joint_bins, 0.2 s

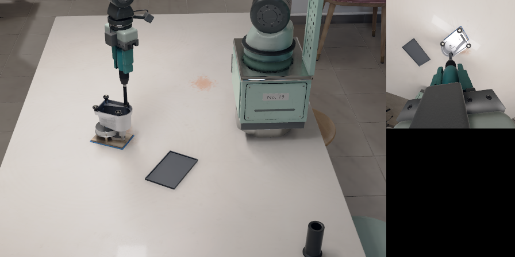R joints 12 30 31 111 -18 43 -12, 436 73 256, 1 5 -100, 65 -76 -3, 35. Camera 282 1589 1091, -3 -82 -57, -100 4 -1

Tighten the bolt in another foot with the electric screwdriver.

128 128 128 128 128 128 128 0
